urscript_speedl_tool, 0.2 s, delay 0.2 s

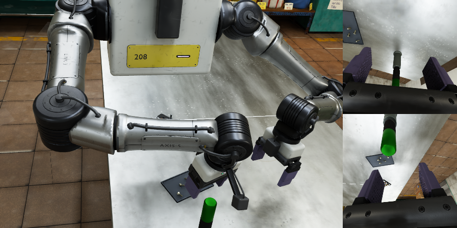R 129 593 570, -15 97 21, -83 -1 -56, 64. L 320 639 683, -13 99 -7, 49 0 -87, 94. Base. Camera 867, 5 58 81, 100 -9 0

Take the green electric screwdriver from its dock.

speedl(in_tool([0.013, -0.007, 0.036, 0.00, 0.00, 0.00]), a=5) # right
rq_move(82) # right
speedl(in_tool([0.000, 0.000, 0.000, 0.00, 0.00, 0.00]), a=5) # left
rq_move(0) # left
set_base([0.000, 0.000, 0.00])
